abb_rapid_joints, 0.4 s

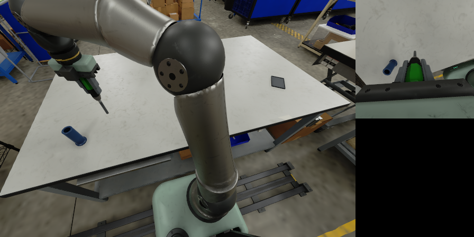R joints -22 18 26 78 -11 85 65, 434 333 237, 6 -1 -100, -30 -95 -1, 27. Torso joints 307. Base. Camera 4 131 551, 58 -15 -80, -25 -97 0
MoveAbsJ [-21.8,18.2,26.4,77.7,-11.2,84.6,65.4], vmax, fine, tool0;
g_MoveTo 27.3;
Set_torso [307.3];
Set_base [0.0,0.0,0.0];

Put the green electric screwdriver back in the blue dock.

MoveAbsJ [-32.2,26.9,29.3,63.9,-16.4,91.4,75.6], vmax, fine, tool0;
g_MoveTo 0.0;
